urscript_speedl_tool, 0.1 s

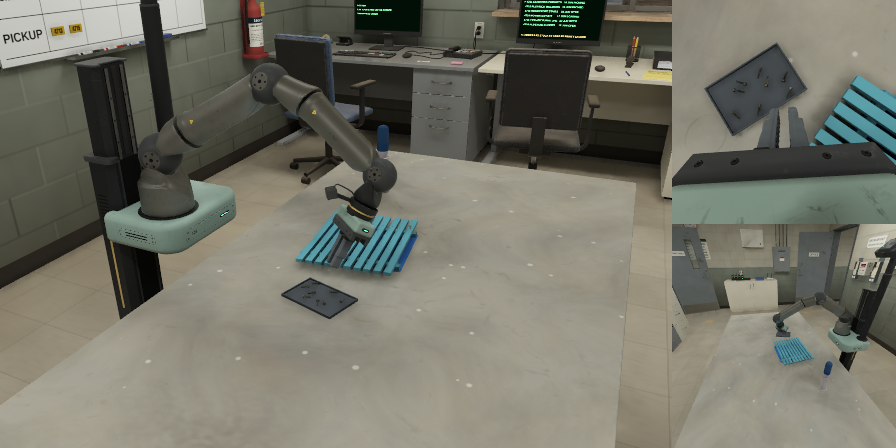R -14 662 1221, -47 86 -18, -36 -1 93, 11. Base. Camera 725, -1 42 91, 100 2 0

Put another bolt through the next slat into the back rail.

speedl(in_tool([0.081, -0.079, 0.098, -0.20, 0.57, 0.38]), a=5)
rq_move(230)
set_base([0.000, 0.000, 0.00])
